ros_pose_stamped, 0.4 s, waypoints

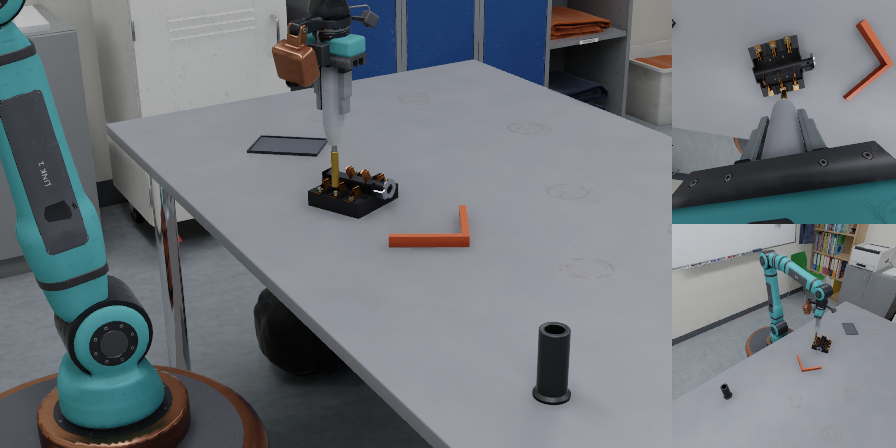R 416 -254 198, 0 0 -100, -15 -99 0, 38. Base. Camera -1161 -1178 764, 79 47 -40, 49 -87 -3
pose: {position: {x: 0.4161, y: -0.2536, z: 0.1976}, orientation: {x: -0.997, y: 0.074, z: 0.001, w: 0.002}}
gripper: {position: 0.0377}
base: {forward: 0.0000, left: 0.0000, turn_left: 0.000}

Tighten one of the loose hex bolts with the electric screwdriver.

pose: {position: {x: 0.4019, y: -0.2491, z: 0.2029}, orientation: {x: -0.997, y: 0.075, z: 0.000, w: 0.002}}
gripper: {position: 0.0000}
